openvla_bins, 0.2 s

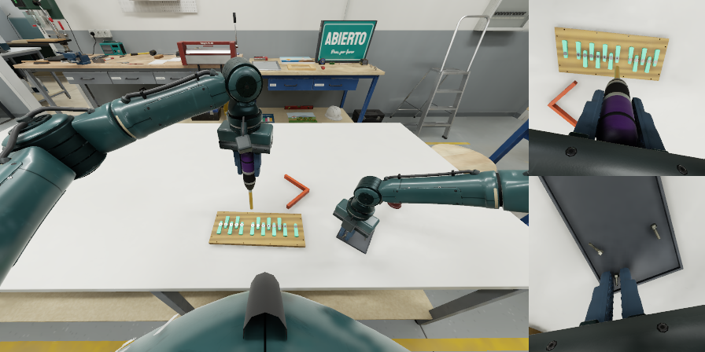R 268 194 604, 0 75 66, 67 49 -55, 10. L -39 -15 460, 0 72 69, -98 -12 13, 32. Base. Head 0 42. Camera 563, 0 -74 -67

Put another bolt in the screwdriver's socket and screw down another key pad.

128 128 128 128 128 128 1 128 128 128 128 128 128 0 128 128 128 128 128
